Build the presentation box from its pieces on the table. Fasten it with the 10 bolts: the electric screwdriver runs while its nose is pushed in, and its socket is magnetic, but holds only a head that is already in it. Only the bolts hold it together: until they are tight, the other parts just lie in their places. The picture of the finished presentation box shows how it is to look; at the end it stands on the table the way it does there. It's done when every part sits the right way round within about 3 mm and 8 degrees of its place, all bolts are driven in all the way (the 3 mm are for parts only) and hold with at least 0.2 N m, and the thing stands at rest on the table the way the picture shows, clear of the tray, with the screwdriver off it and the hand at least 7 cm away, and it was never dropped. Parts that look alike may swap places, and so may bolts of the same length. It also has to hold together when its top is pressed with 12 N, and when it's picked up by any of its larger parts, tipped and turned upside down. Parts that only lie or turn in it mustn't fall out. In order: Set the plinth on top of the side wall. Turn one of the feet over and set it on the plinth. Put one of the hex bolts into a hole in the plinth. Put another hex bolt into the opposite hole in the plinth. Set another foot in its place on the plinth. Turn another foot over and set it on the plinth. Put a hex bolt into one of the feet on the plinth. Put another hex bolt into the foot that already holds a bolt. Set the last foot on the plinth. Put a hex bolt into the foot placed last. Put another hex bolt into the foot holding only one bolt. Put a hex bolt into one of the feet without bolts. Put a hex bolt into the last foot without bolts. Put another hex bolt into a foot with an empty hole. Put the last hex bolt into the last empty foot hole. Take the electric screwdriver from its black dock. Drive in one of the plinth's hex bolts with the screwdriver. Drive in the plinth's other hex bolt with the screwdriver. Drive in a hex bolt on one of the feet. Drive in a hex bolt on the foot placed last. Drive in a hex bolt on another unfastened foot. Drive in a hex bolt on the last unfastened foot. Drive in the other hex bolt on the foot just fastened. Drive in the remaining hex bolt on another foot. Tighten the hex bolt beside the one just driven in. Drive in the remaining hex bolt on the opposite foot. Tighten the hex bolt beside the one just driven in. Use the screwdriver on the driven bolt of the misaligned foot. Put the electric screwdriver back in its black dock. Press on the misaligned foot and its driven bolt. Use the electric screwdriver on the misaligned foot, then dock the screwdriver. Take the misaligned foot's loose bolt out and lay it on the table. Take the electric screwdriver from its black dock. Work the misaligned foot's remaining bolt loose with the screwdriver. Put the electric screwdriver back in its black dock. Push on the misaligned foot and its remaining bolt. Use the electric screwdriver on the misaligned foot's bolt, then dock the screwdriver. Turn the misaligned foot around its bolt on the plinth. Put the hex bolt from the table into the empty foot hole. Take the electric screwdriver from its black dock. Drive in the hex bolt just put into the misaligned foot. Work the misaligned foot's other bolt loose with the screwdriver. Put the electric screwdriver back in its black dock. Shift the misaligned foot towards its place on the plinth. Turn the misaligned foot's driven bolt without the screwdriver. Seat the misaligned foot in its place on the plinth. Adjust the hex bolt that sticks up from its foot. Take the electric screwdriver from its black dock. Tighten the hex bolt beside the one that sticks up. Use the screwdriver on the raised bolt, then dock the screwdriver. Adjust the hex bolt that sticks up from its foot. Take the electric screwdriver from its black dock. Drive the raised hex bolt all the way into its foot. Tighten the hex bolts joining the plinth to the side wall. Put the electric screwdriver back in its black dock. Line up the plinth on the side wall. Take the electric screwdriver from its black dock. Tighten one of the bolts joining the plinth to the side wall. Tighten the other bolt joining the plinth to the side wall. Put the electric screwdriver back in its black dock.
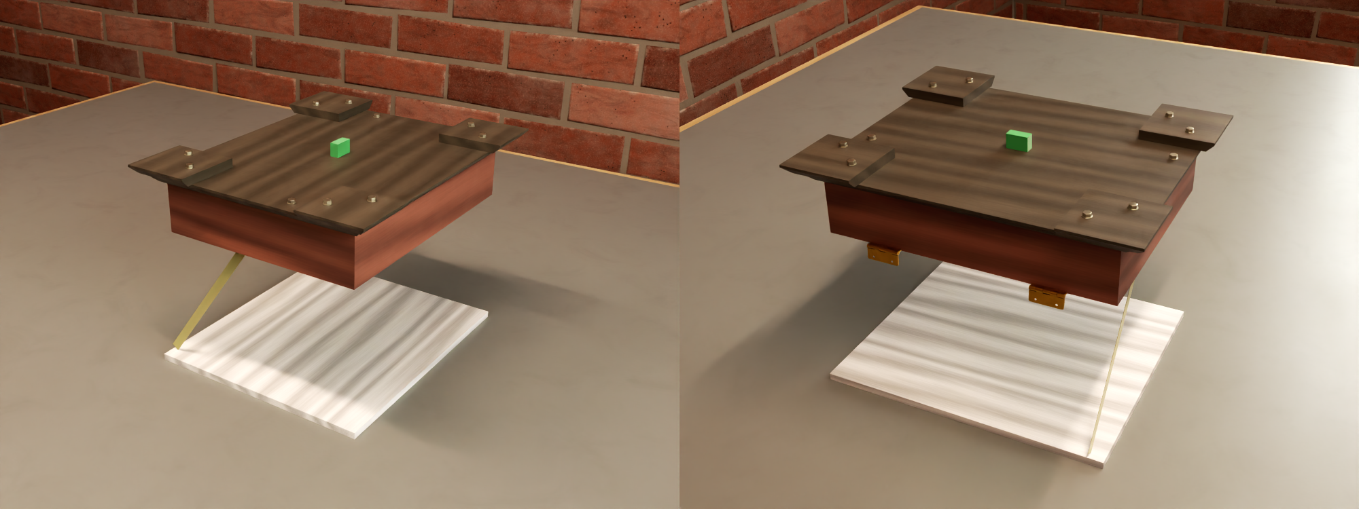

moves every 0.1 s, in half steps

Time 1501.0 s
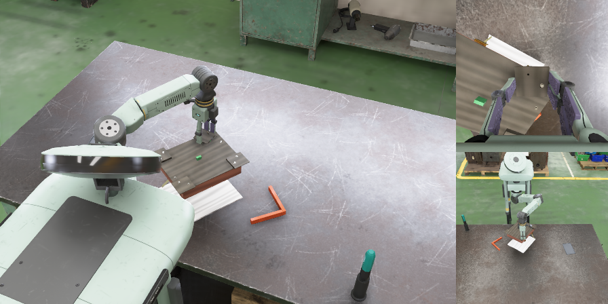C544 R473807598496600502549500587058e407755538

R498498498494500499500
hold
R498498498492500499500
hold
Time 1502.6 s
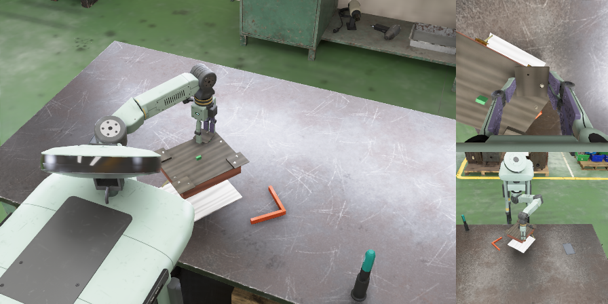C544 R473807598497600499549502587058e408756539

hold
hold
R501498496496496501500
R501498496496490501500
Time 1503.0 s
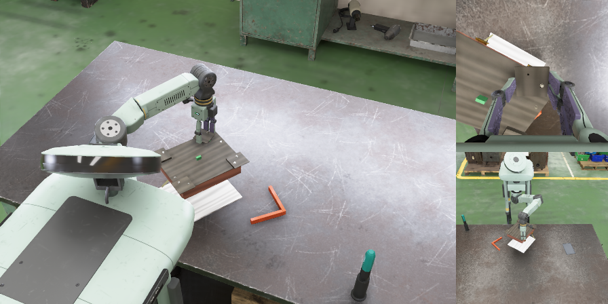C544 R473807598497600499548502588058e408756539

R503498495496484501500
R503498495496482501500
R503498495496482501500
R503498495496482501500
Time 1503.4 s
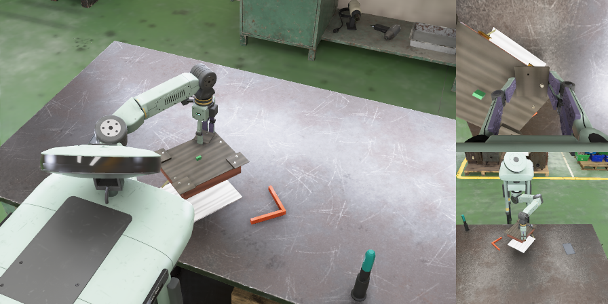C544 R473806598497600497538503592058e408755539

R504498497498482500500
hold
hold
hold
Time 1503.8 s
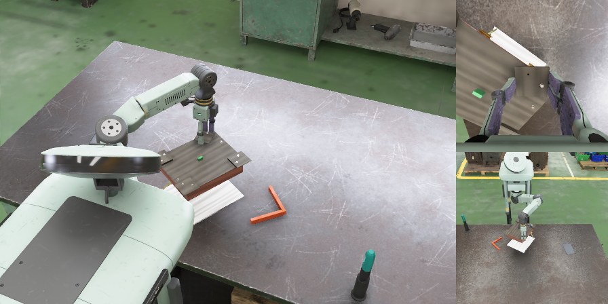C544 R473806597497600497533504594058e408755539

hold
hold
hold
hold
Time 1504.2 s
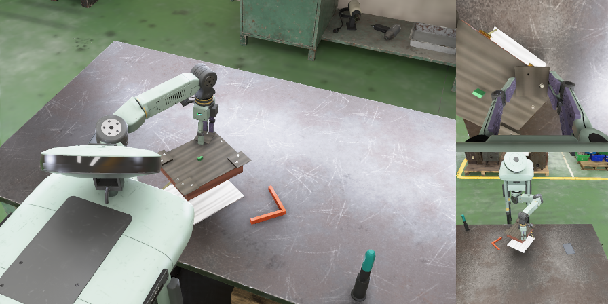C544 R473806597497600497533504594058e408755539

hold
hold
hold
hold
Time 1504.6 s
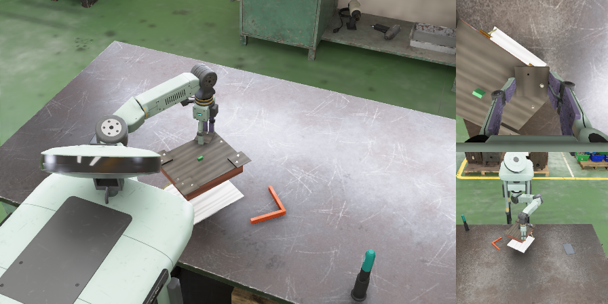C544 R473806597497600497533504594058e408755539

hold
hold
hold
hold
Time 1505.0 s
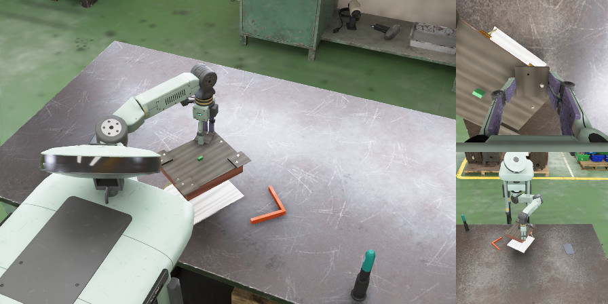C544 R473806597497600497533504594058e408755539

hold
hold
hold
hold
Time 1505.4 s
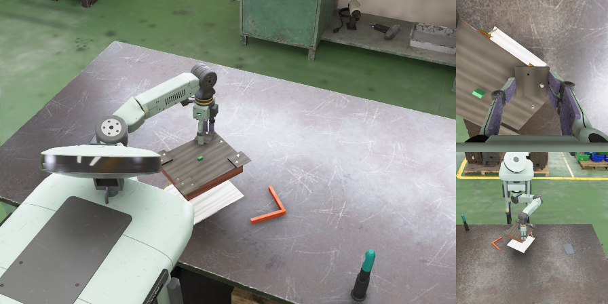C544 R473806597497600497533504594058e408755539

hold
hold
hold
hold
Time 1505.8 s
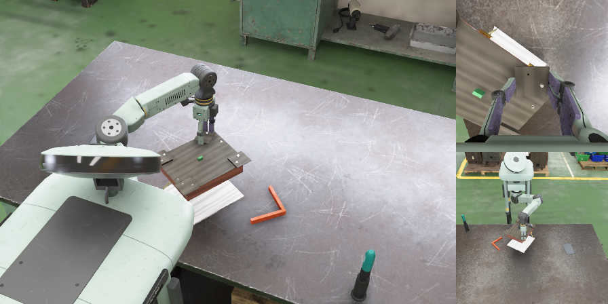C544 R473806597497600497533504594058e408755539

hold
hold
hold
hold
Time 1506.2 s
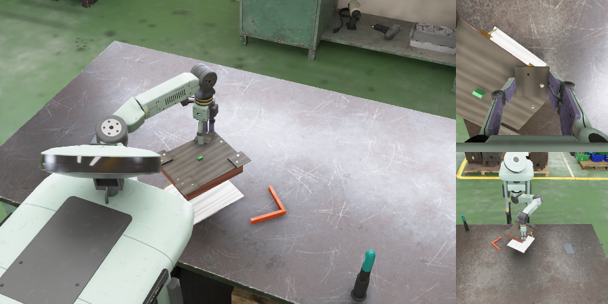C544 R473806597497600497533504594058e408755539

hold
hold
hold
hold
